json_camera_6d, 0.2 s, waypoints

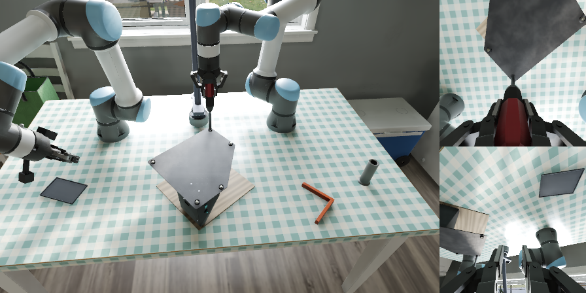R -455 30 833, 23 25 94, -91 -29 30, 29. L -39 -207 1047, -1 74 68, -100 2 -3, 33. Camera 1638, 1 -74 -67
{"right": {"position": [-0.455, 0.030, 0.833], "rotation": [-0.345, 0.924, -0.166, -0.911, -0.287, 0.297], "gripper": 0.029}, "left": {"position": [-0.039, -0.207, 1.047], "rotation": [0.036, 0.676, -0.736, -0.999, 0.021, -0.030], "gripper": 0.033}}

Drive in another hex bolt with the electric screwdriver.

{"right": {"position": [-0.455, 0.030, 0.833], "rotation": [-0.345, 0.924, -0.166, -0.911, -0.287, 0.297], "gripper": 0.029}, "left": {"position": [-0.038, -0.206, 1.049], "rotation": [0.037, 0.675, -0.737, -0.999, 0.021, -0.030], "gripper": 0.000}}
